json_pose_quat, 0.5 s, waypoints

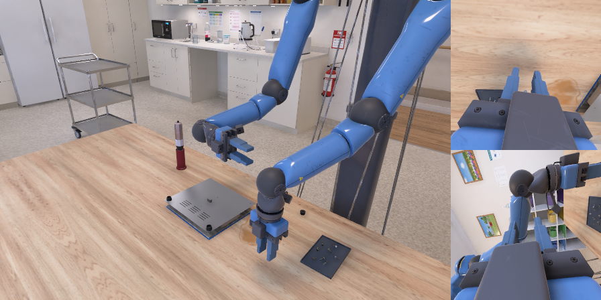R 497 -38 299, 0 100 -1, 0 -1 -100, 32. L 549 107 75, 0 0 -100, 0 -100 0, 27. Base. Camera 1030 528 694, -56 -70 -44, -78 62 0
{"right": {"position": [0.497, -0.038, 0.299], "rotation": [0.704, -0.710, 0.002, 0.000], "gripper": 0.032}, "left": {"position": [0.549, 0.107, 0.075], "rotation": [0.000, -1.000, 0.001, 0.002], "gripper": 0.027}, "base": [0.000, 0.000, 0.000]}

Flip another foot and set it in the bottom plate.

{"right": {"position": [0.498, -0.041, 0.299], "rotation": [0.705, -0.709, 0.001, 0.001]}, "left": {"position": [0.549, 0.105, 0.075], "rotation": [0.002, -1.000, 0.001, 0.002]}, "base": [-0.002, 0.008, 0.003]}
